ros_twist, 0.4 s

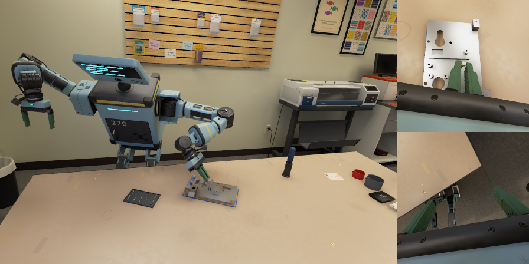R 415 -311 292, 0 0 -100, 0 -100 0, 110. L 411 500 88, 25 64 -73, 93 -37 0, 8. Base. Camera 1389 478 731, -92 -3 -38, -7 100 7

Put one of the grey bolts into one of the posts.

right_twist: {linear: {x: 0.000, y: 0.000, z: 0.000}, angular: {x: 0.00, y: 0.00, z: 0.00}}
right_gripper: {position: 0.110}
left_twist: {linear: {x: -0.007, y: 0.019, z: -0.023}, angular: {x: 0.04, y: -0.01, z: 0.03}}
left_gripper: {position: 0.005}
cmd_vel: {linear: {x: 0.000, y: 0.000}, angular: {z: 0.000}}
